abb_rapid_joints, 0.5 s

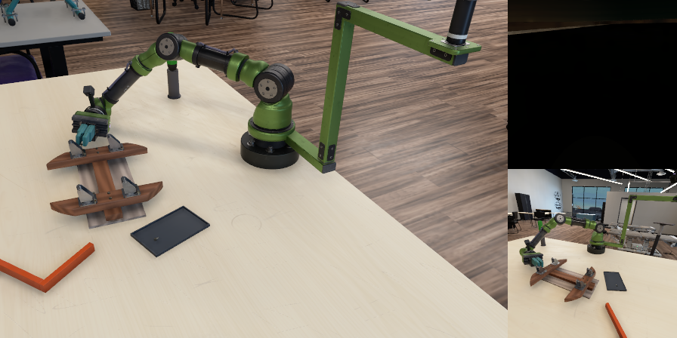R joints 53 76 17 63 23 118 -4, 478 -176 71, 42 90 4, -89 42 -16, 6. Camera 602 977 674, -42 -74 -54, -88 47 3
MoveAbsJ [53.3,75.9,17.4,62.7,23.0,118.0,-4.0], vmax, fine, tool0;
g_MoveTo 6.0;

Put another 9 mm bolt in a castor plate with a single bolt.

MoveAbsJ [53.2,76.3,17.2,62.9,23.2,117.8,-3.7], vmax, fine, tool0;
g_MoveTo 0.0;
